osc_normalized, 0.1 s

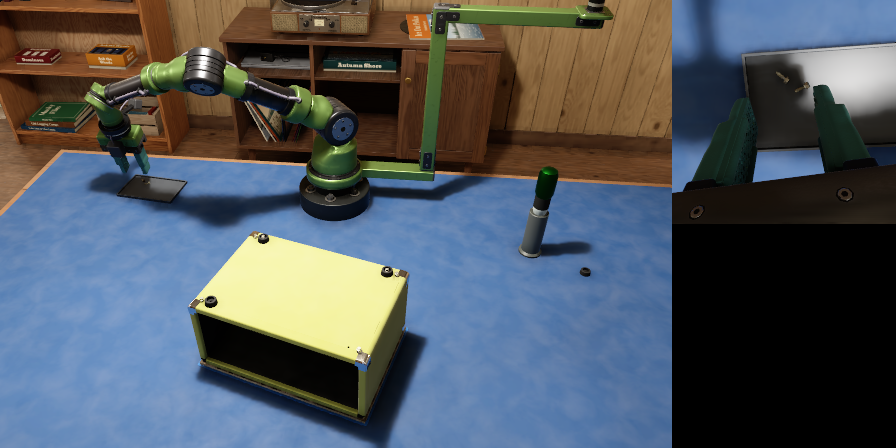R -6 -502 61, -26 0 -97, 0 100 0, 44. Camera 1140 166 814, -78 -11 -61, -13 99 -1

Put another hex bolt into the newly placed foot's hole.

[-0.001, 0.006, -0.006, -0.028, -0.004, -0.069, 0.07]
